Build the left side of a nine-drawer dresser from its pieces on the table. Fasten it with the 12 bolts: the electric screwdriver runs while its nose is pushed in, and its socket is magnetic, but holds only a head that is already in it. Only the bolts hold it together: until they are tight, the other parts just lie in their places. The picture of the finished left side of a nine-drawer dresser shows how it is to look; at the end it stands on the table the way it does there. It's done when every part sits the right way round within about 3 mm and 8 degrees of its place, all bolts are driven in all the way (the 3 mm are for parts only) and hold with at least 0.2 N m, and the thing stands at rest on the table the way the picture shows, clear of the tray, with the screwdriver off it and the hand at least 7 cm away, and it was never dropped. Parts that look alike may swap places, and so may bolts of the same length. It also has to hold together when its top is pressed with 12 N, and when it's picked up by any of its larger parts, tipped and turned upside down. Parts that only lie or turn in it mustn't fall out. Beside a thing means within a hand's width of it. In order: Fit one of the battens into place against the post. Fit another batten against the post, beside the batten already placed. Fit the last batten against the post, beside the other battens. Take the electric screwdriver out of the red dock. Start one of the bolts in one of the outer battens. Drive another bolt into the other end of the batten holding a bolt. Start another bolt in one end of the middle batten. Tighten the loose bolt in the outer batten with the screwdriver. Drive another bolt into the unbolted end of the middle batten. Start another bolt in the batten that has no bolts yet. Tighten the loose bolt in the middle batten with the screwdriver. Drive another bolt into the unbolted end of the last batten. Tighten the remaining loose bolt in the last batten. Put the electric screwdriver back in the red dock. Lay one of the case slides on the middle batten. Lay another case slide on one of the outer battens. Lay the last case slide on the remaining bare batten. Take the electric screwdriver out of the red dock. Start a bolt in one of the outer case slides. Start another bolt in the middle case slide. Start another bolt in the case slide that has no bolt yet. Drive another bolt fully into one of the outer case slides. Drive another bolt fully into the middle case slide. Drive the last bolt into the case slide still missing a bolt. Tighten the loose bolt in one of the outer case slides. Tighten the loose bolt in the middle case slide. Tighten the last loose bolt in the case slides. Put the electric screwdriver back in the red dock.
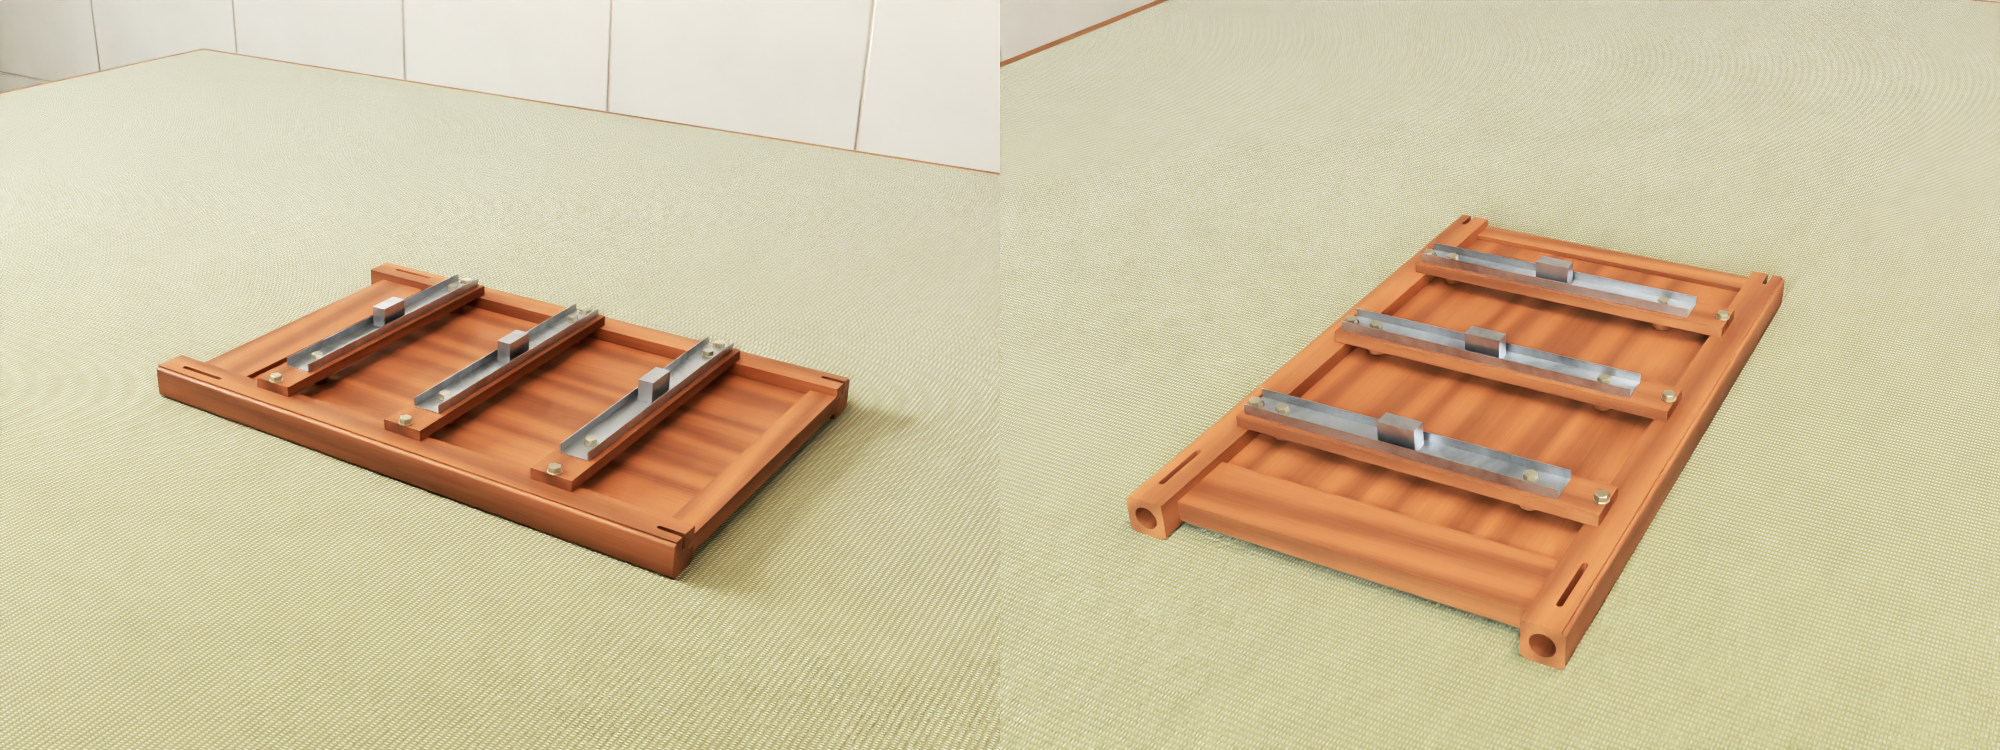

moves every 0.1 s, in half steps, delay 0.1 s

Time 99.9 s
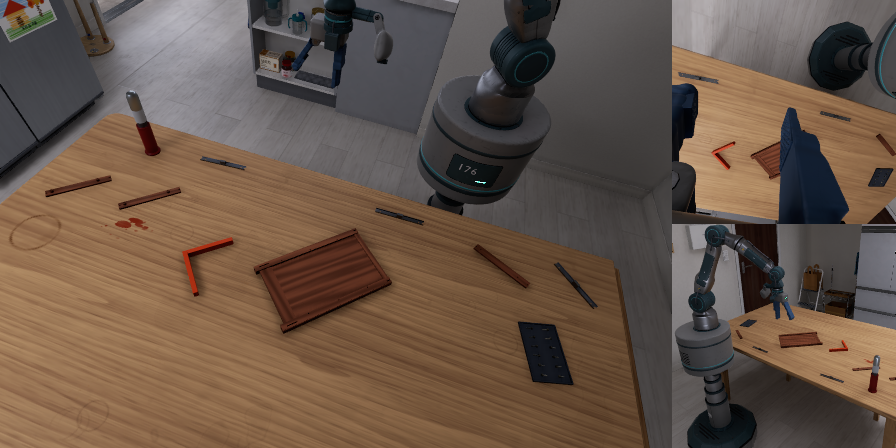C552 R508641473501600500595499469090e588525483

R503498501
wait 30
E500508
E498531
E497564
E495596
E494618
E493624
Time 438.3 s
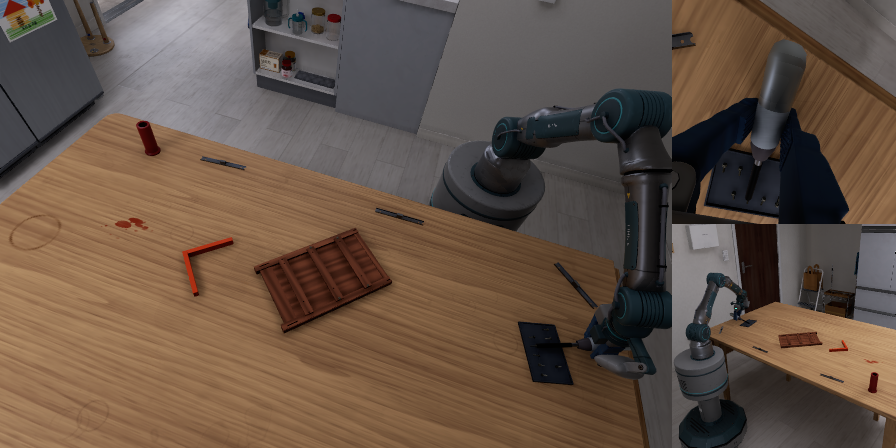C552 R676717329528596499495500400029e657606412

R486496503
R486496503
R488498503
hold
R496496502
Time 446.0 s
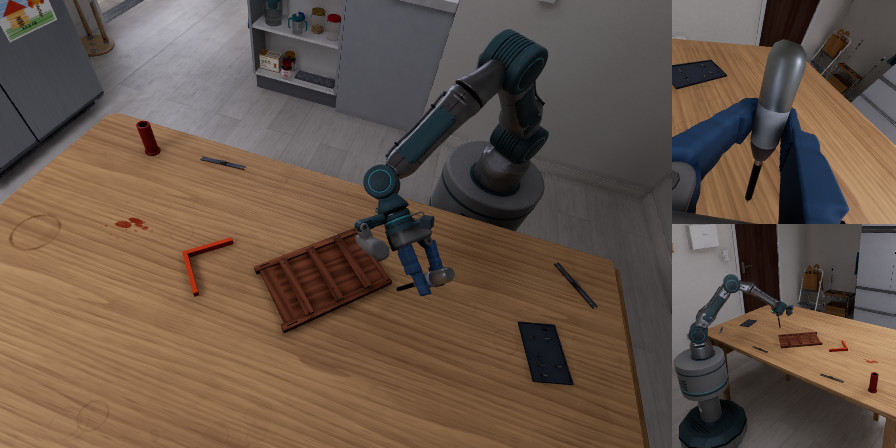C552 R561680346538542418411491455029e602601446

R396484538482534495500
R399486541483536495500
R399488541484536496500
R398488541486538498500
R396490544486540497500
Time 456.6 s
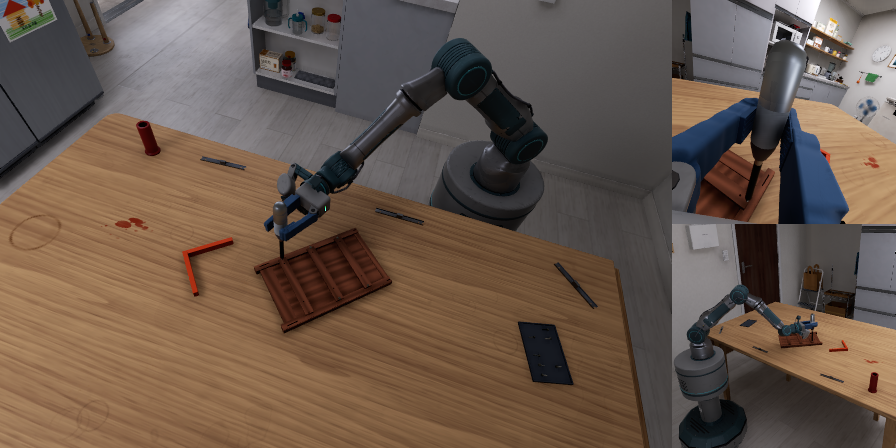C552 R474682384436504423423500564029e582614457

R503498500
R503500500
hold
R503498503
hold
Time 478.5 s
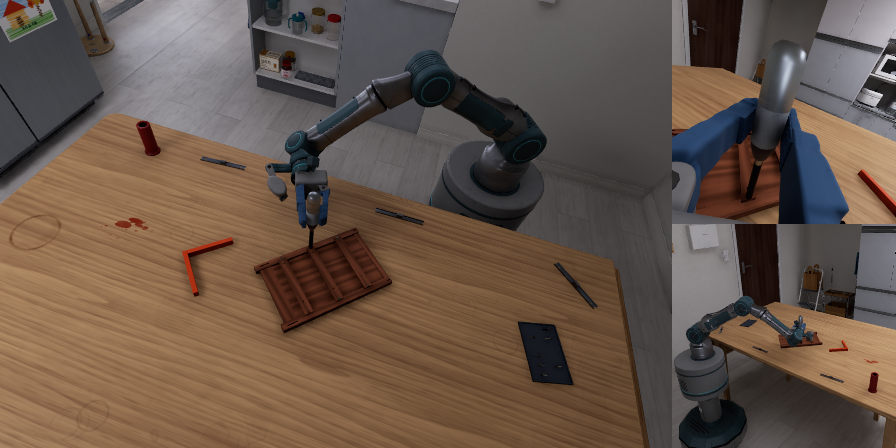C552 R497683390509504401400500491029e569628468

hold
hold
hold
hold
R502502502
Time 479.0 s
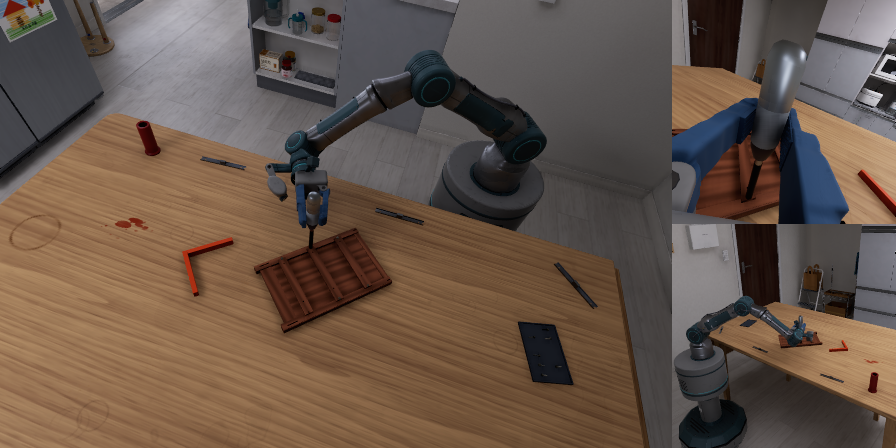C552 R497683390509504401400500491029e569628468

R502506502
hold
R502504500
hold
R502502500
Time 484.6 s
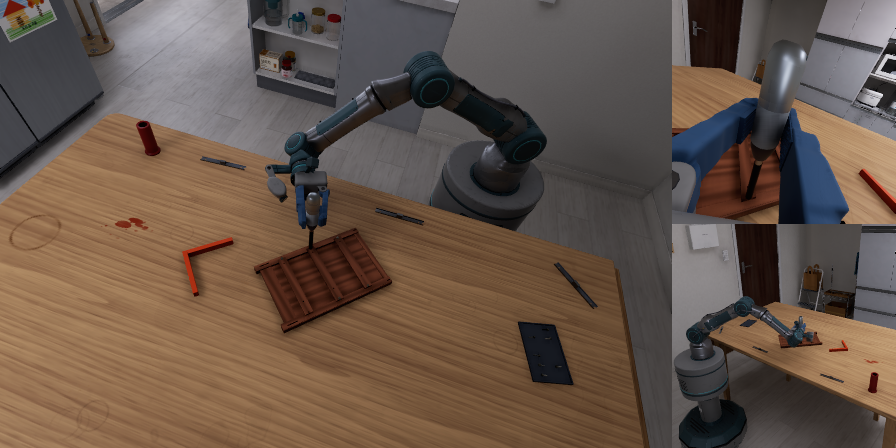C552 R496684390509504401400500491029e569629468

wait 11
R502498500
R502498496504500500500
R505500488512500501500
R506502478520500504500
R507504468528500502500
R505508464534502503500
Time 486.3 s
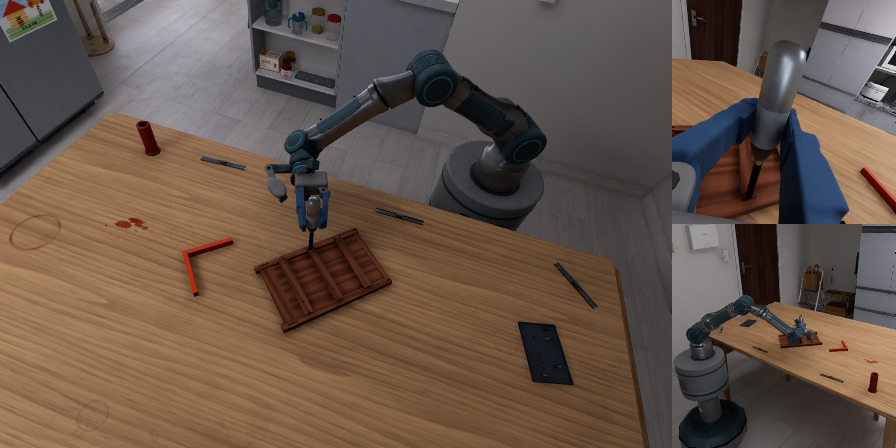C552 R497684387510513401400500490029e570626467

R506512462536502503500
R506514460536502503500
R505512462534500505500
R505500468526500504500
R509484473518500504500
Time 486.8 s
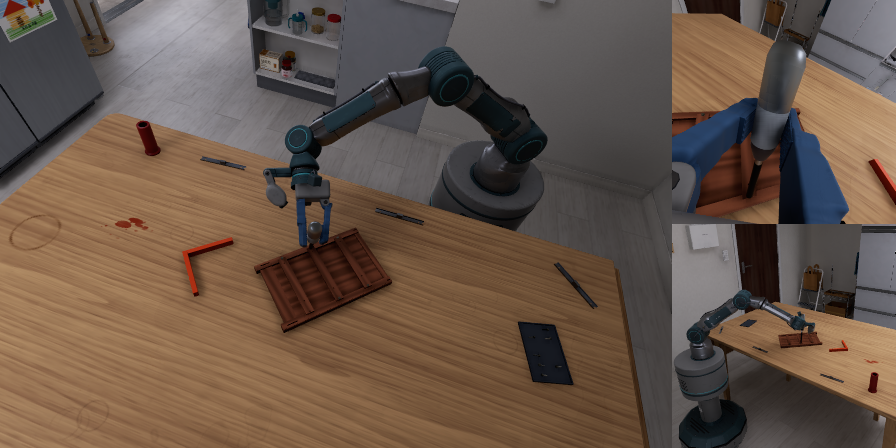C552 R498689377509546411400501491029e576621459

R524472474512496501500
R547470470510492501500
R572482463510486501500
R590496459510480501500
R602506457512478502500
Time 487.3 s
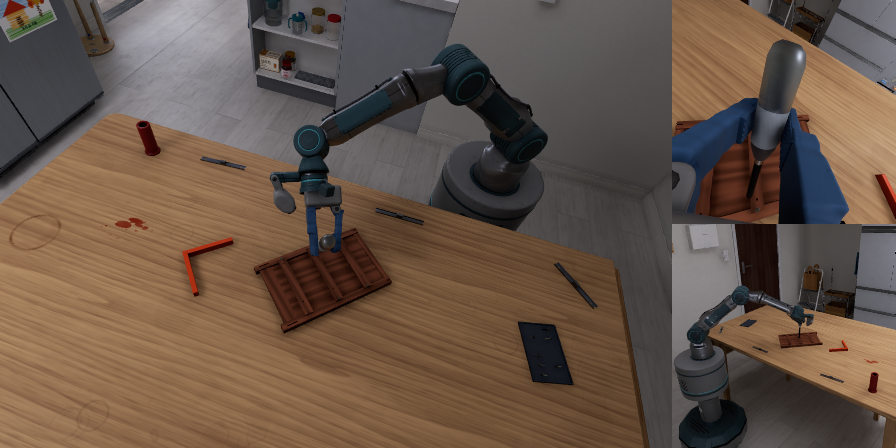C552 R507685368512557419401500485029e582615454

R606506457512478502500
R607506457512478503500
R607508457512476503500
R608510457511476504500
R606512461511478504500
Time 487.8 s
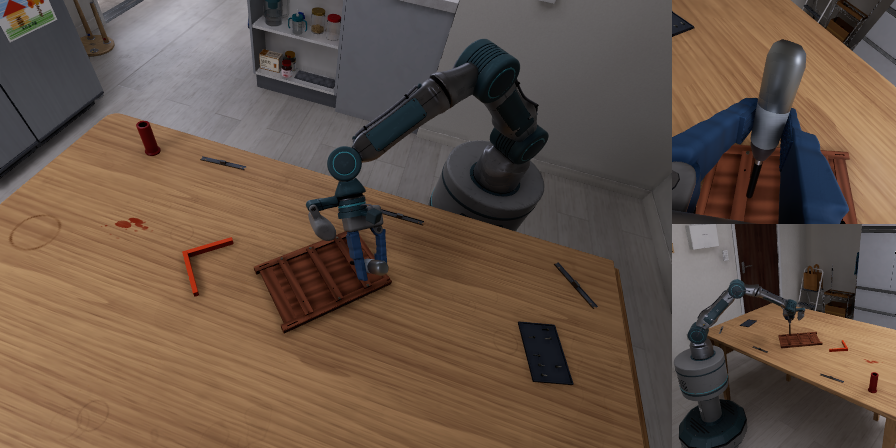C552 R535688356526566429406500465029e593608446

R606510465510478507500
R606508468510478507500
R606506470511478506500
R608508470510478506500
R607508469509478508500
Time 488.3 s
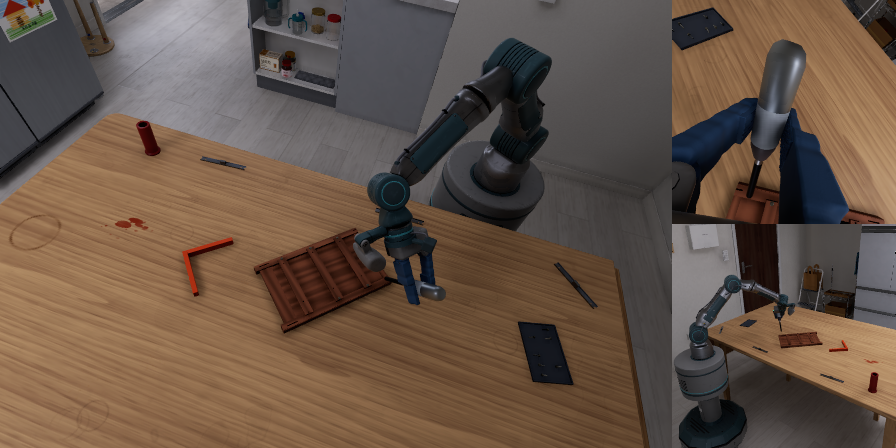C552 R563692345535574443415499447029e605602439

R607508469509478508500
R607506471510478507500
R608508473509478508500
R608510476508476510500
R607510479506476508500
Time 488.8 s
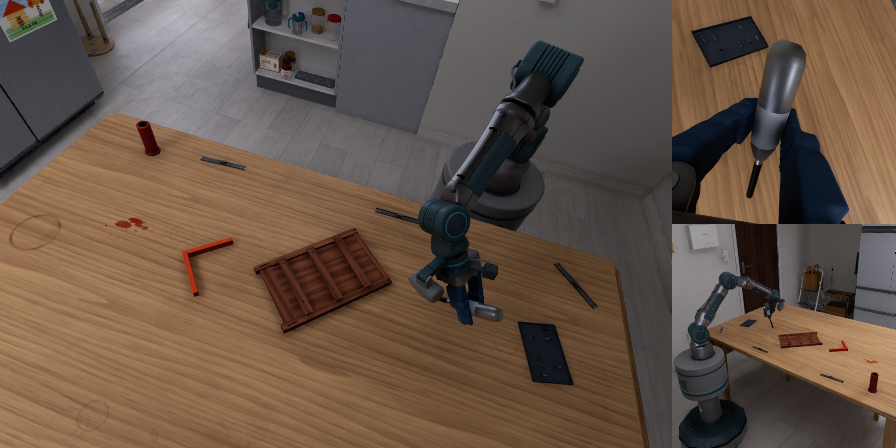C552 R592695337539581457428498430029e618599433

R607510480505478509500
R607510480506478510500
R605510481506476511500
R606510480507476510500
R608512483505476511500
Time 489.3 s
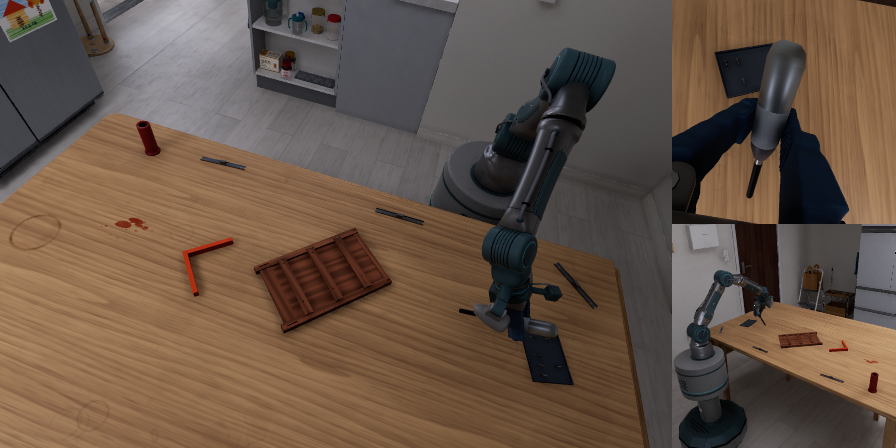C552 R621699331539587471446496416029e630598427

R612514486503476510500
R611512487503476510500
R609512487503474512500
R609512485501474513500
R608512487501474510500
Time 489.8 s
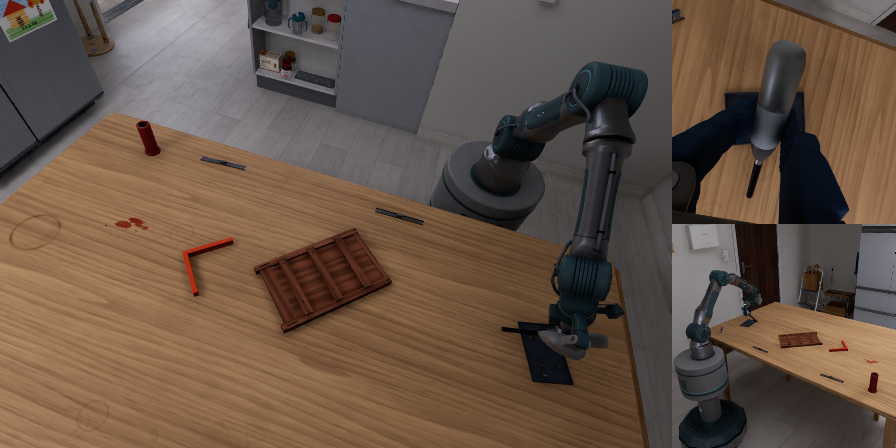C552 R651704326534593483467495406029e644600420

R605512489501474510500
R595518491500476510500
R572526494500482508500
R546526497499488506500
R520520500498494502500
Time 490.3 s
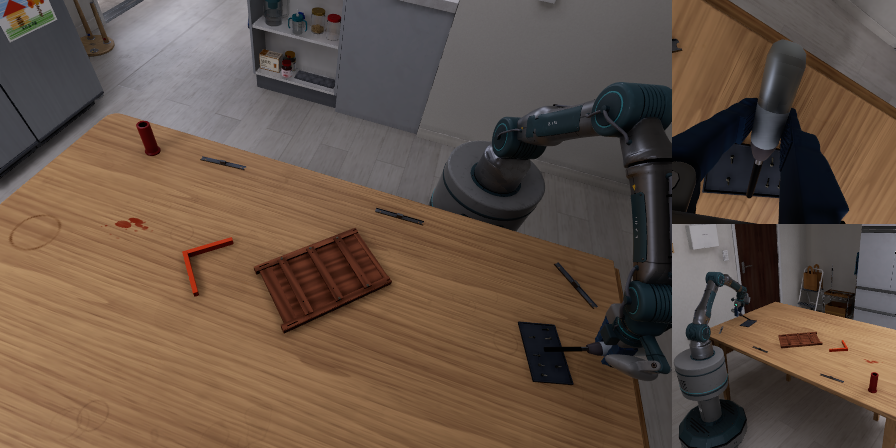C552 R677710323527596491490494401029e658605414

R502512502
R498504504
hold
hold
hold
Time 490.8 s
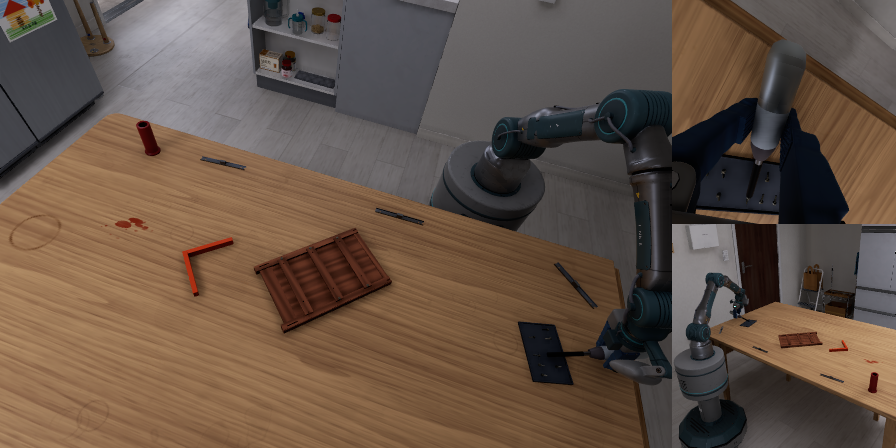C552 R680714323526596491492493401029e659606412

hold
hold
hold
R498496502
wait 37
R492496503500500502500
R488498501
R486502501502500502500
R488508501
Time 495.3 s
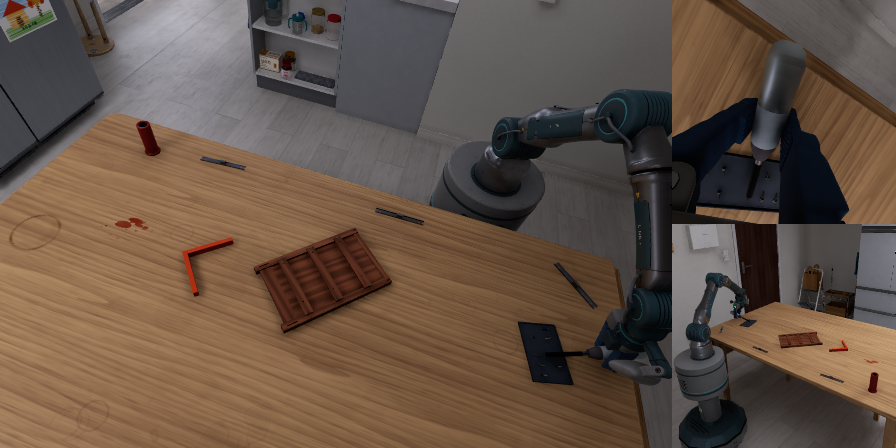C552 R678715323525596491492493401029e659606412

R490506501500500502500
R492502503
R494498505
R494496505
R494496503
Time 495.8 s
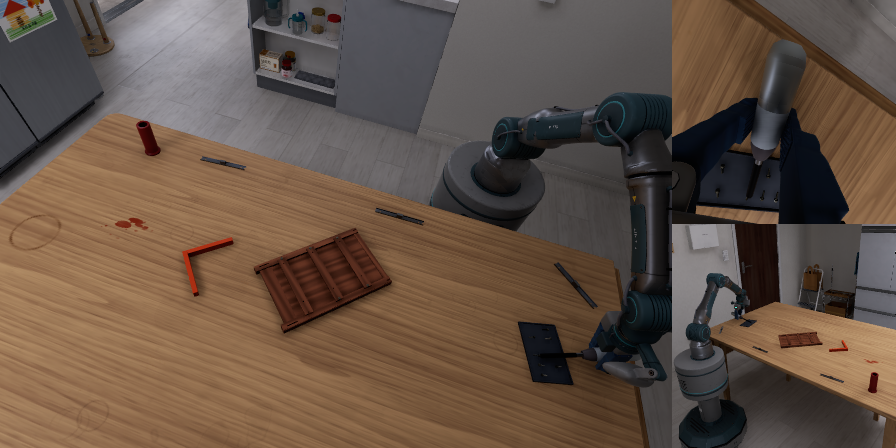C552 R676717323524597492493494400029e658607411

R494496503
R494496505
R492496505
R488496505
R486496505
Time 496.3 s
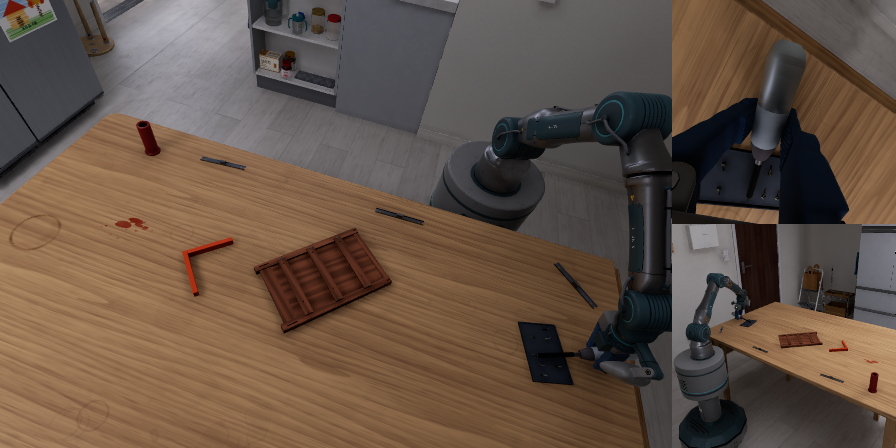C552 R675717323524597492493493400029e658607411

R490496505
R494496505
R496496504
hold
R498496504
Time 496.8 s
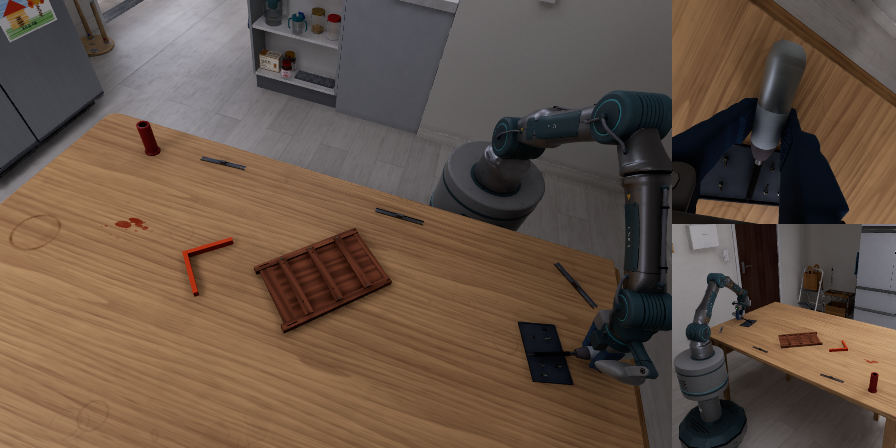C552 R673717324524597492493494400029e657607411

R498496504
hold
R496496504
R496496502
R496496502
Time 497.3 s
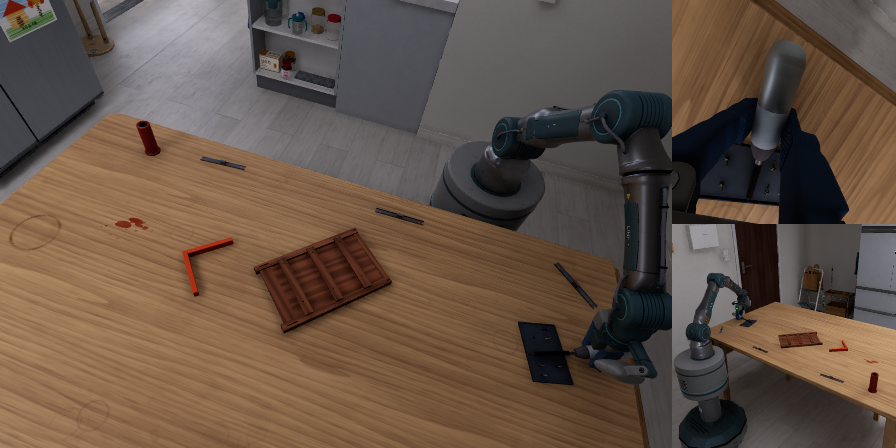C552 R673717324524597492493494400029e657607412

hold
R498496502500500498500
hold
hold
hold
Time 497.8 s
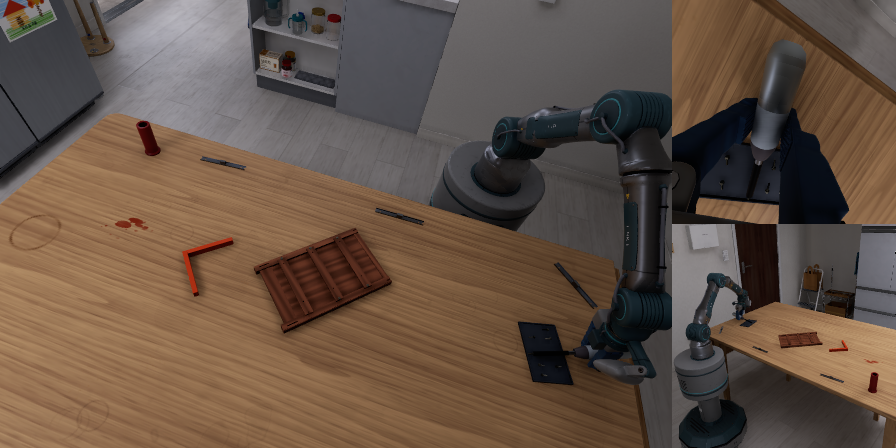C552 R672717324524597492492494400029e656607412

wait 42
R498494502
R500490502
R502482504
R504464504
R500446500500502498500
R482434496499508494500
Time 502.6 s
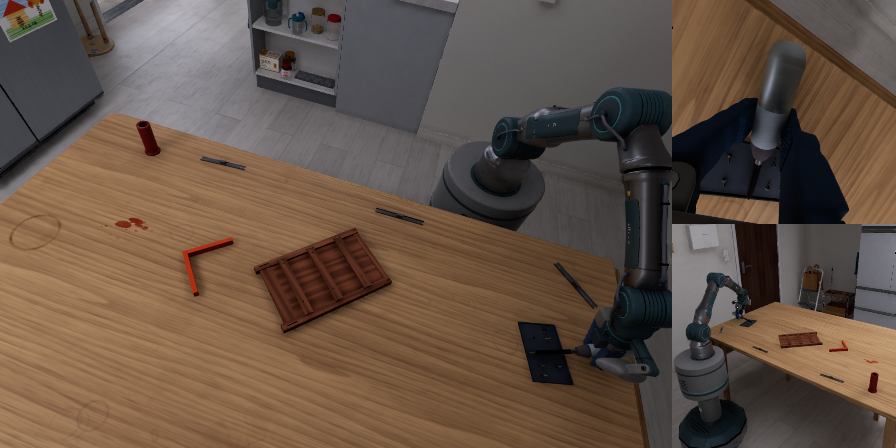C552 R673714324524597492492494400029e656605413

R457436492501512490500
R430448488500518484500
R411462487499522482500
R401468490498522480500
R400470492497522480500
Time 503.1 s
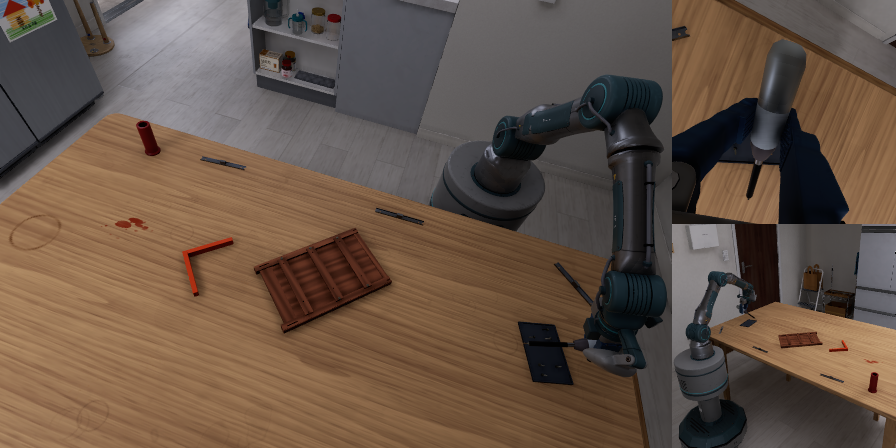C552 R659700321533593488478495402029e648603416

R397472495497524480500
R396474495496524480500
R394476496495524481500
R394476497494522481500
R397478498491522482500
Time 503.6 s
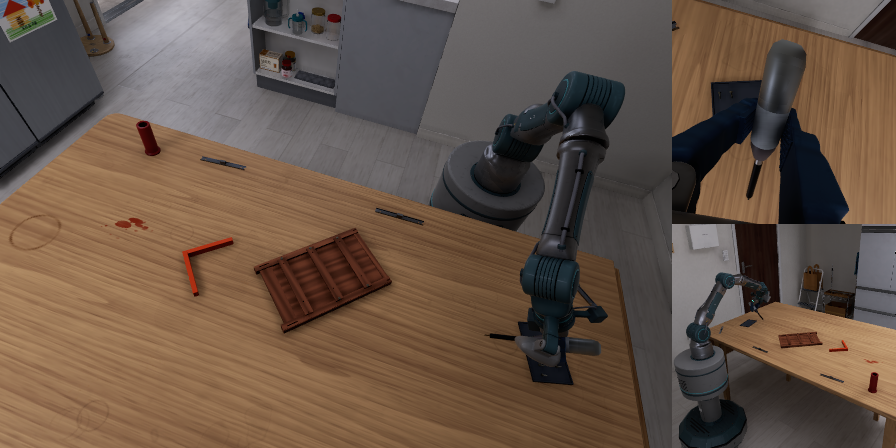C552 R631694319547585476457498410029e632605418

R400476499491522482500
R399478501490522483500
R397478502489522483500
R396478504489522484500
R396476506488522484500
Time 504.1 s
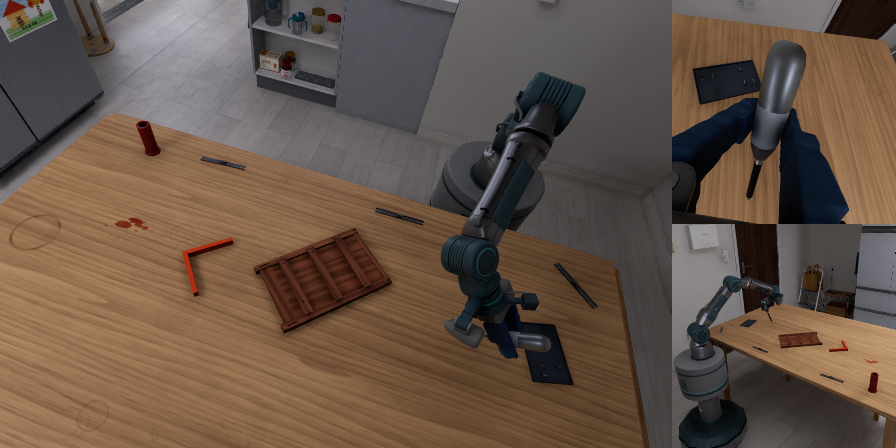C552 R603688318554573459439500421029e616609421

R396476506487522485500
R396478510487522485500
R397480515485522487500
R399480518484522488500
R399478519485524487500
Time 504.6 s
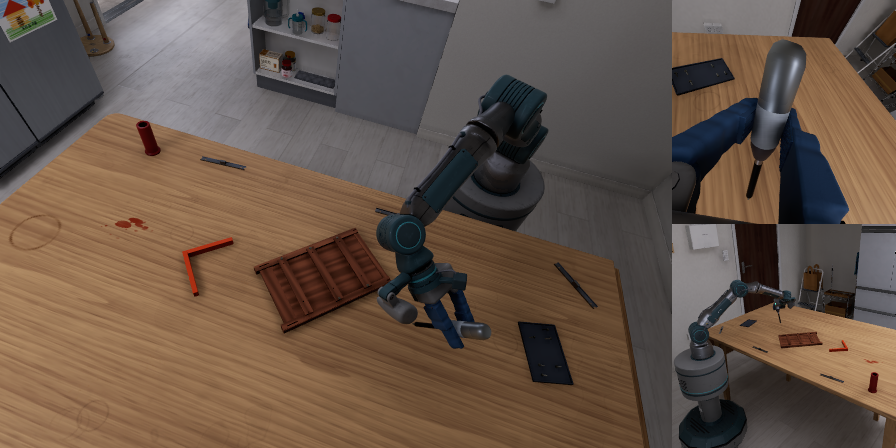C552 R574683320553559440425501434029e601615426

R397478520484524488500
R396480524483524490500
R397484526480524490500
R395482528480524490500
R395482530480524491500
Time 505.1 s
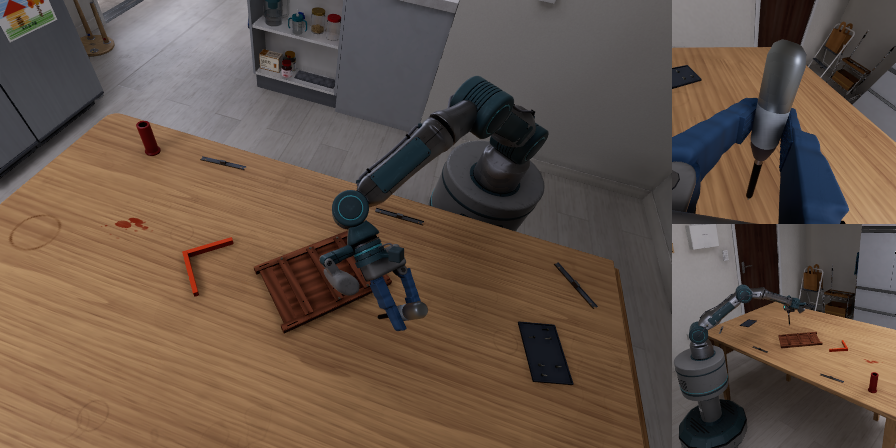C552 R545679326544542421412501452029e589621432

R398482533479524492500
R400482535479526493500
R402484540479526494500
R405488541477526494500
R411496538478526496500
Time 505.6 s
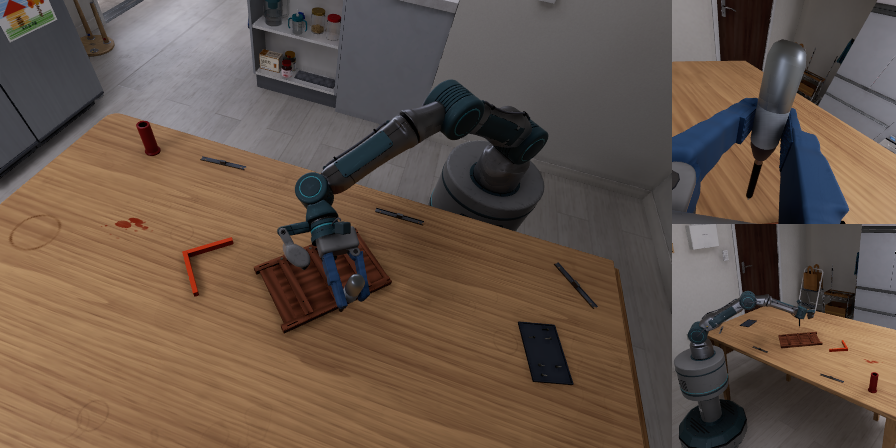C552 R516675335527523406404501473029e578629440

R425502534482524498500
R446510527486516500500
R468516516490510499500
R485516506
R498510502
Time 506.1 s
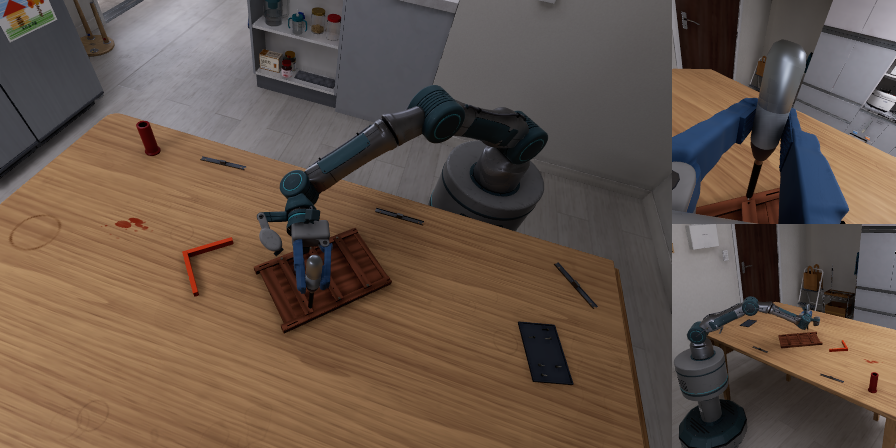C552 R498678343510507401401500490029e571637444

R504502500500502500500
hold
hold
hold
hold
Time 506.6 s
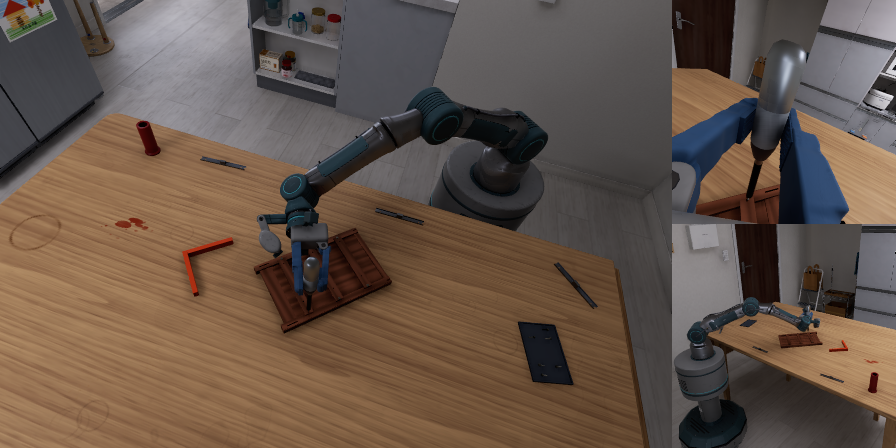C552 R497680343509507401400500491029e571637444

hold
hold
hold
hold
hold
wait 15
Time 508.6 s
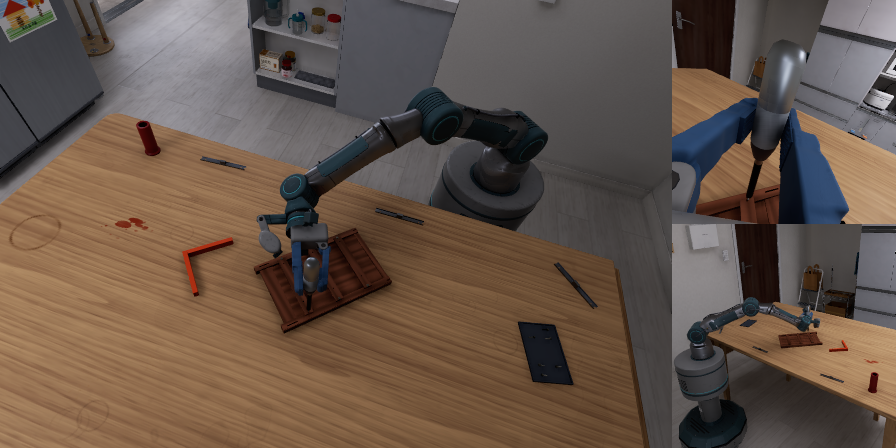C552 R497680343509507401400501491029e571638444

hold
hold
hold
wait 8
R504498502
hold
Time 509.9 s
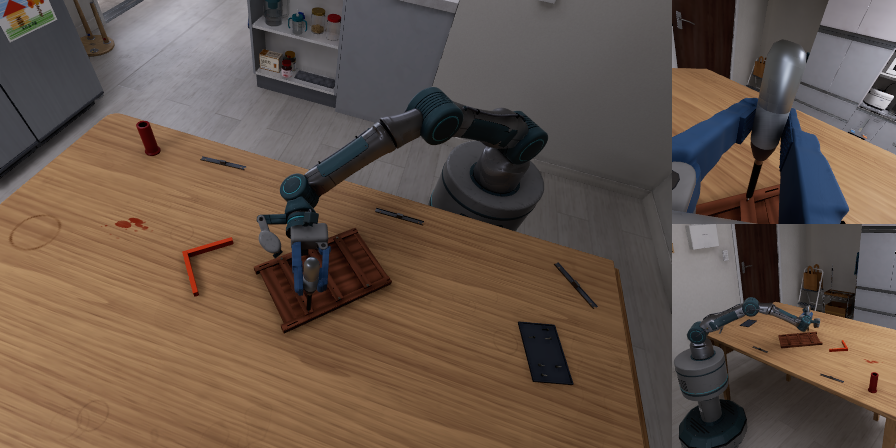C552 R497680343509507401400501491029e571638444

R504500500
hold
R504498500
R504498502
hold
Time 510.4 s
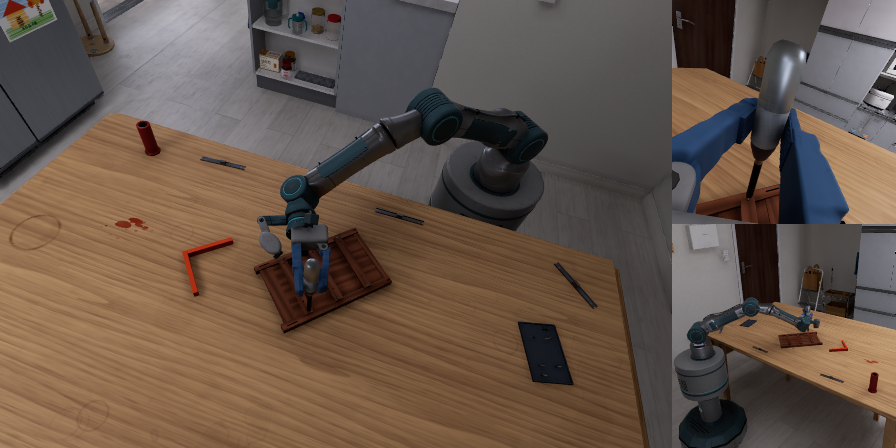C552 R497681342509507401400501491029e571638444

hold
R502496502
R502498502
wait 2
R504498500
hold
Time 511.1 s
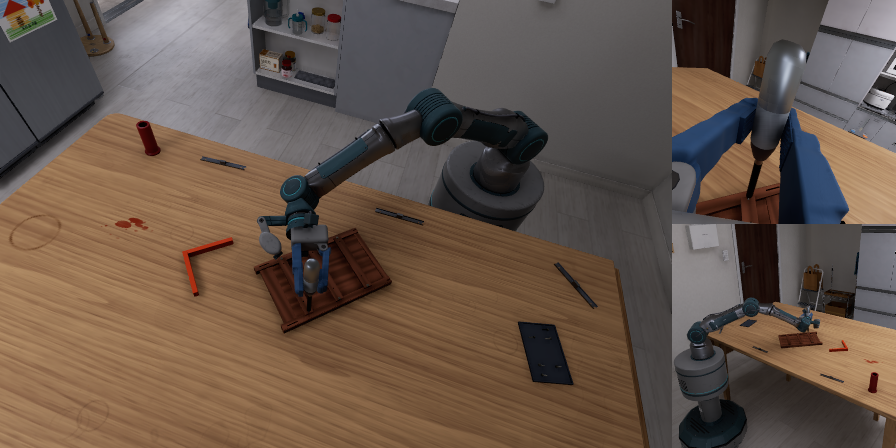C552 R497681343509507401400501491029e571638444

hold
R502498500
hold
hold
hold
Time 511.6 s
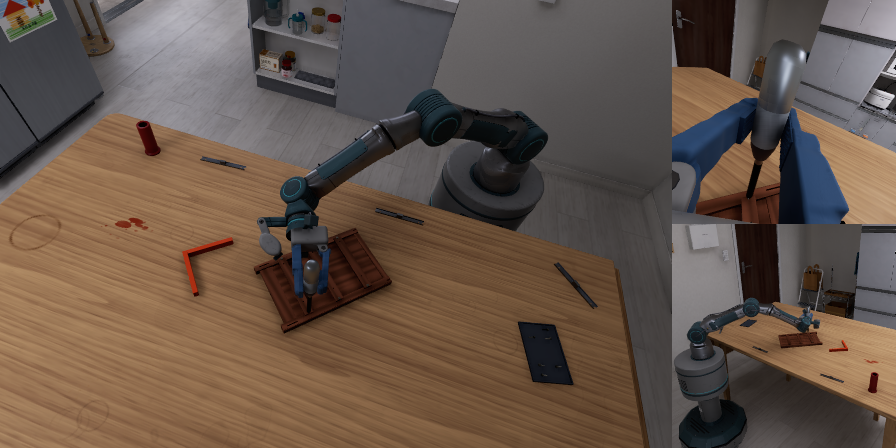C552 R497682342509507401400501491029e571639444

hold
hold
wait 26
R504496502
hold
R504496502
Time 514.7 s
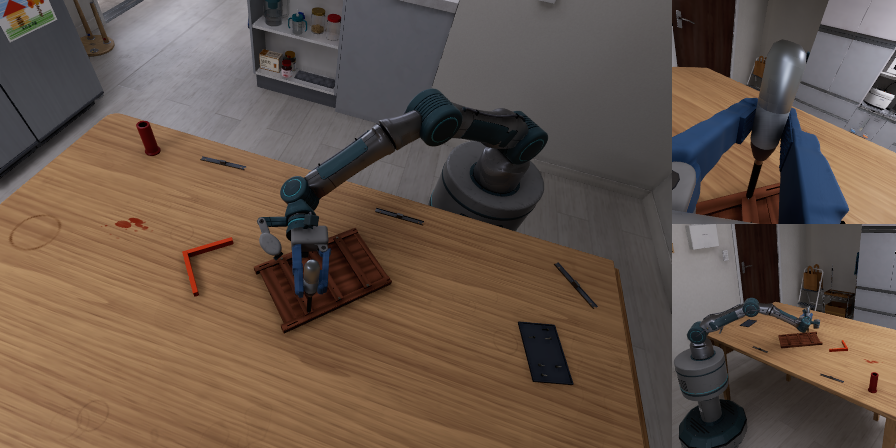C552 R497682342509507401400501491029e571638444

R504498502
R504500502
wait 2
R504496500
R504498500
hold
